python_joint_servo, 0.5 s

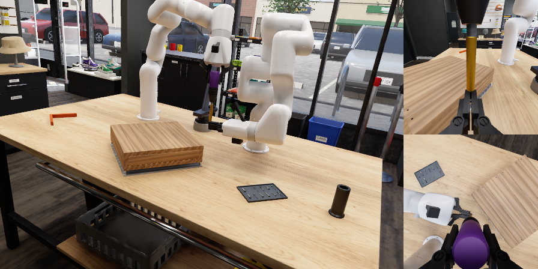R joints 119 13 -53 94 -7 63 -129, 298 199 341, 36 13 -92, 33 -94 -1, 36. L joints -24 6 -9 159 62 93 13, 304 225 149, 8 -99 -9, -100 -8 0, 2. Camera 1324 738 522, -82 -46 -34, -51 85 9
right.servo_j([2.078, 0.230, -0.931, 1.641, -0.116, 1.102, -2.254])
right.gripper.move(0.036)
left.servo_j([-0.415, 0.105, -0.152, 2.774, 1.087, 1.622, 0.227])
left.gripper.move(0.002)

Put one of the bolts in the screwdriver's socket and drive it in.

right.servo_j([2.076, 0.229, -0.929, 1.654, -0.116, 1.093, -2.252])
right.gripper.move(0.001)
left.servo_j([-0.416, 0.104, -0.152, 2.776, 1.089, 1.628, 0.227])
left.gripper.move(0.000)
